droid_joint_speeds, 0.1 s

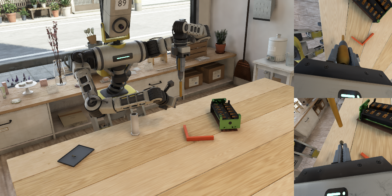R joints 57 8 -64 81 -79 71 -56, 371 149 130, -40 72 -56, 89 45 -6, 4. L joints 116 57 -87 118 -65 105 149, 344 216 305, 0 0 -100, 100 -10 0, 30. Torso joints 357. Base. Camera 1512 -602 760, -81 43 -40, 48 87 -5

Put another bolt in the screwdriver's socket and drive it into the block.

[-0.20, -0.32, -0.03, -0.28, -0.02, -0.25, -0.38, 1.00, 0.00, 0.00, 0.00, 0.00, 0.00, 0.00, 0.00, 0.82, 0.000, 0.000, 0.000, 0.00]
